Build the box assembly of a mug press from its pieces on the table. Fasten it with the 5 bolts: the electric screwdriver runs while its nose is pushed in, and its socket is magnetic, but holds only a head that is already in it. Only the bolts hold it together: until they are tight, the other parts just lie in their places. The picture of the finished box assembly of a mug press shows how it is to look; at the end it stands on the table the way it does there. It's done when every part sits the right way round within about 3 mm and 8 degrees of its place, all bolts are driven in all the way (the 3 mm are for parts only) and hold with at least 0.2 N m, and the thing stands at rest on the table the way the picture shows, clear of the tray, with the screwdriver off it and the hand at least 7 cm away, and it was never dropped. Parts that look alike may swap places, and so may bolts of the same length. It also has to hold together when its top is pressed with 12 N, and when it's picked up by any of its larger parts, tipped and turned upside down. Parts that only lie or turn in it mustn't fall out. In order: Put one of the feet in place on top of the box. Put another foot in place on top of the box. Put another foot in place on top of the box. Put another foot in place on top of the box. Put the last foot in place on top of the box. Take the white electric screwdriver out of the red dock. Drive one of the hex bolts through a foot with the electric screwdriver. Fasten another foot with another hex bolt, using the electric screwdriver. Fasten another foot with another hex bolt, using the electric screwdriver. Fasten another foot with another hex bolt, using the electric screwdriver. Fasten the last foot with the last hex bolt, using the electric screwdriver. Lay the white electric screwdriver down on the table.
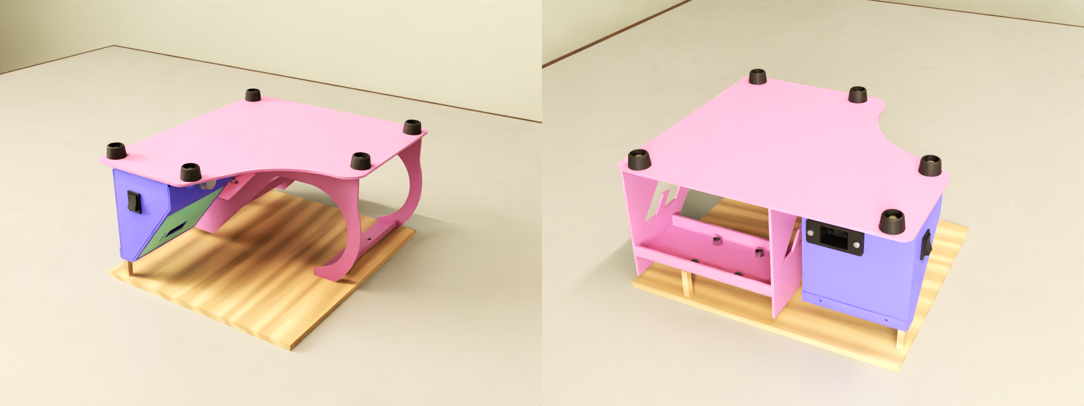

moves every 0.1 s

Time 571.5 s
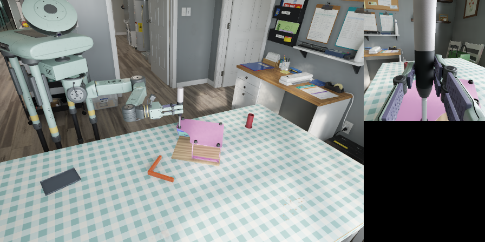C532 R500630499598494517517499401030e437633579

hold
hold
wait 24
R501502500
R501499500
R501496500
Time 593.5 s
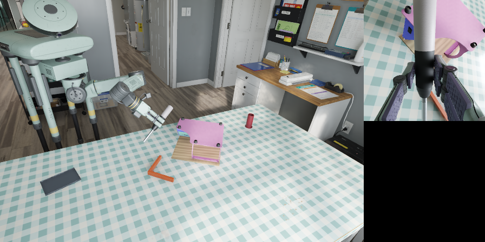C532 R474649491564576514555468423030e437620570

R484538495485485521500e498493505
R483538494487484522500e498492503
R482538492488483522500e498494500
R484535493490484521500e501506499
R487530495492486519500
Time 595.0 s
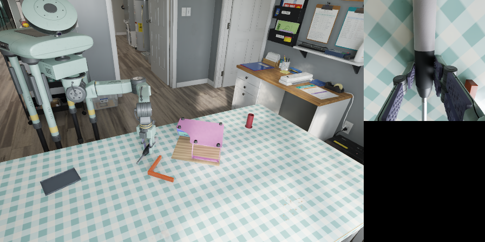C532 R461686486502600505594500466030e439631571

hold
hold
hold
R500502501500500500522
hold
hold
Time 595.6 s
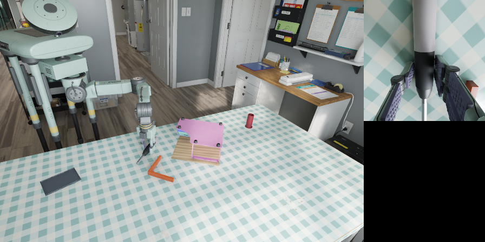C532 R461687486502600505594500466035e439632571

R500500500
hold
hold
R500499500
R500495499
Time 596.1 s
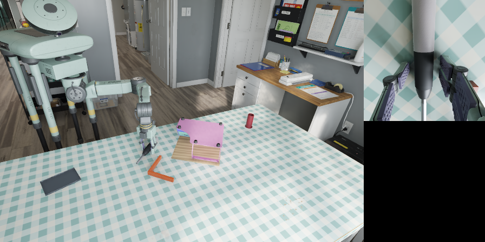C532 R461687486502600505594500466052e439632571

R500489499
R500484499
R500481499
R501476500
R502471501e499483498
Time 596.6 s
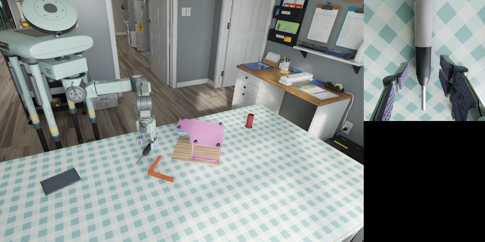C532 R461676486502600505594500466052e439628570

R501466501e497475498
R500464501e495466498
R499467501
R499471500e496479498
R499481500
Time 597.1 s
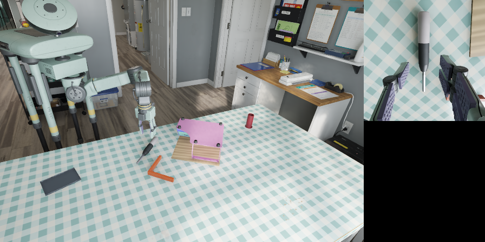C532 R461659486502600505594500466052e437614569

R500487499
R501493499
hold
hold
hold
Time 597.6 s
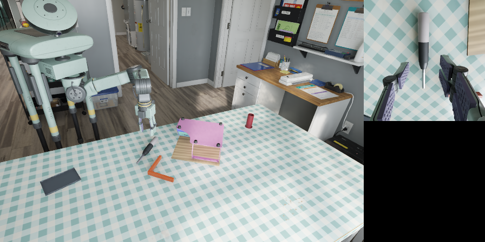C532 R461657486502600505594500466052e436612568

hold
hold
hold
hold
hold
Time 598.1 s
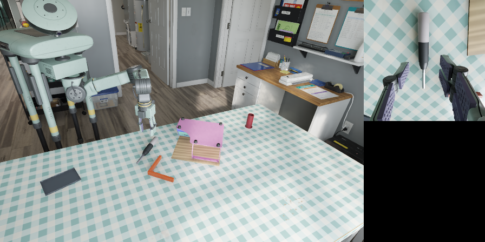C532 R461657486502600505594500466052e436612568

done
